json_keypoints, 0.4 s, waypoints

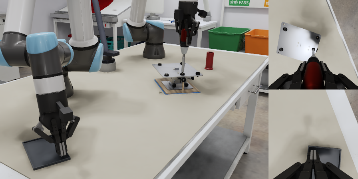R 440 -735 34, 22 -8 -97, -34 -94 0, 0. L 493 -83 232, -2 0 -100, 88 -47 -1, 38. Camera 962 -1166 433, -52 78 -34, 83 56 0
{"right": {"points": [413.5, -725.1, 150.8, 443.1, -725.8, 34.1, 436.3, -744.6, 34.2]}, "left": {"points": [495.1, -83.4, 351.6, 518.7, -96.9, 231.2, 467.7, -69.7, 232.0]}}

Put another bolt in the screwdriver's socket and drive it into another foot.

{"right": {"points": [413.2, -724.4, 147.6, 442.6, -724.9, 30.8, 435.7, -743.9, 30.9]}, "left": {"points": [495.0, -83.7, 352.4, 514.4, -94.6, 232.1, 472.0, -72.0, 232.8]}}
